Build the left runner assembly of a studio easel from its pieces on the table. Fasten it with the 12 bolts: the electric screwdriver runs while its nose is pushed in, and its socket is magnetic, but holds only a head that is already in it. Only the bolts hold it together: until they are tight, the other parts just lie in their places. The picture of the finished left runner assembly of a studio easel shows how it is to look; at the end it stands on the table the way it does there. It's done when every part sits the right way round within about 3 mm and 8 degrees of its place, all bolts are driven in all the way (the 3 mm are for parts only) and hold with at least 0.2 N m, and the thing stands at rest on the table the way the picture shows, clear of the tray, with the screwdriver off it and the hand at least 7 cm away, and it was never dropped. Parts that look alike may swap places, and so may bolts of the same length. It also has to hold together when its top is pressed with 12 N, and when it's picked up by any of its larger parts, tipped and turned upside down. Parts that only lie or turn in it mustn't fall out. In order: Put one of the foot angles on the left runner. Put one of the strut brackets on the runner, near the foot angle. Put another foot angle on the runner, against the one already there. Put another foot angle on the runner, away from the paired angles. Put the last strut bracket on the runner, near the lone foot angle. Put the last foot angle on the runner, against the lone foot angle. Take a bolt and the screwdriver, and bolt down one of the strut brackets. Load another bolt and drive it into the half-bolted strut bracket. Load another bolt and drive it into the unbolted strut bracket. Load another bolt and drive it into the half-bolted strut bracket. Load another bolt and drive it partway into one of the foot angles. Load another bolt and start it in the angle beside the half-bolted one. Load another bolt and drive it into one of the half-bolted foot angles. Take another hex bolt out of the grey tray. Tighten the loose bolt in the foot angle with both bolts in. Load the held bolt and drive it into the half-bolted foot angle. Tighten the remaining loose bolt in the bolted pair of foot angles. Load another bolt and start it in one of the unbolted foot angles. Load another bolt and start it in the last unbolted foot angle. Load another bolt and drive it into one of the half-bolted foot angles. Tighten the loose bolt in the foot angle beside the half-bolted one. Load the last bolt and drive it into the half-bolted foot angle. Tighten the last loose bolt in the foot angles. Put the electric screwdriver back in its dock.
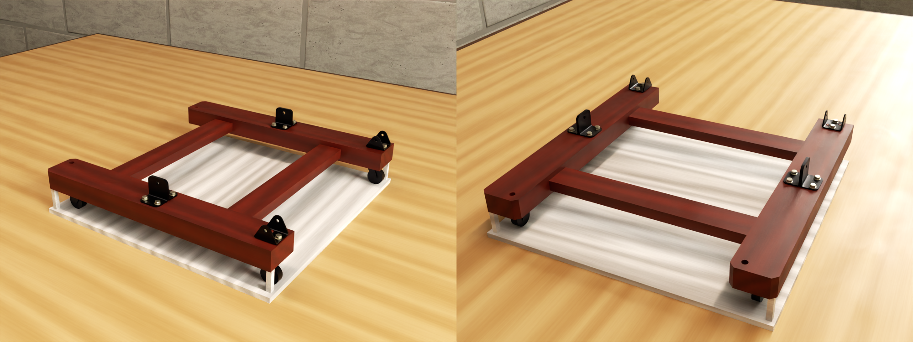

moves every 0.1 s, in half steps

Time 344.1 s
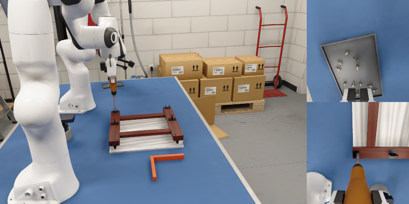C522 R444595561500600499513499401035e423490457 L417639709500600500514500401006e405495648

R498504497502500499500
R499502498 L500500500
R500502500
hold
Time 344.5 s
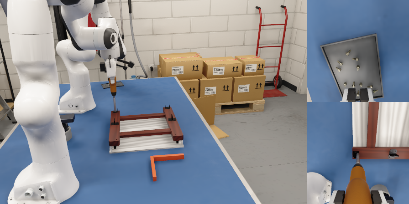C522 R444596561500600500513500401035e423490457 L417639710500600500514500401006e405495648

hold
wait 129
R500504500 L500502500
R499506498 L500508500500502500500
R499508498 L500518500
